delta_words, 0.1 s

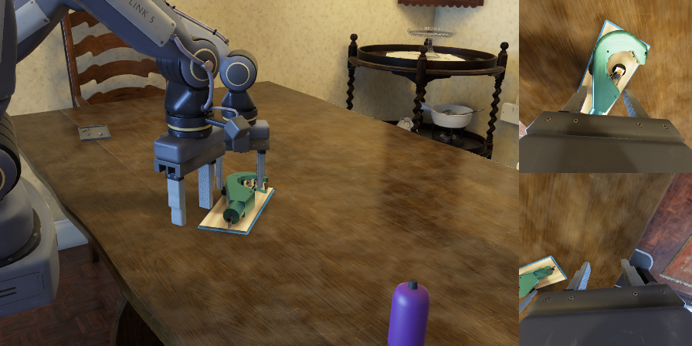R -98 381 809, 0 100 0, -51 0 -86, 58. L -35 453 1085, 0 100 -1, 99 0 11, 68. Base. Camera 511, 0 37 93, 100 -1 0

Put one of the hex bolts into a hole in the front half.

R right 24 up 19 near 36 ccw 11 open 1 L left 17 up 32 away 23 cw 4 close 40
